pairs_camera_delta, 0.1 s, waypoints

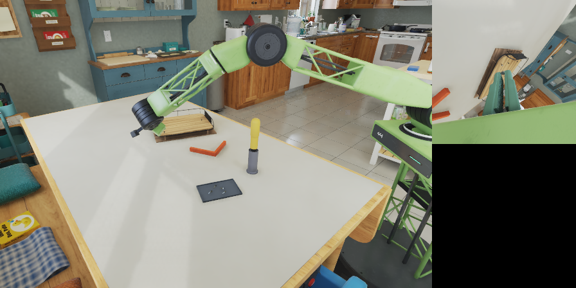R -278 -67 1174, -14 17 98, -79 -61 -1, 6. Base. Camera 600, -1 -89 -47

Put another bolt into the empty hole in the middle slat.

position x=-20 y=-10 z=+17 rotation rx=-3.5 ry=+4.4 rz=+6.8 grip=-6 | base forward=+0 left=+0 turn_left=+0.0
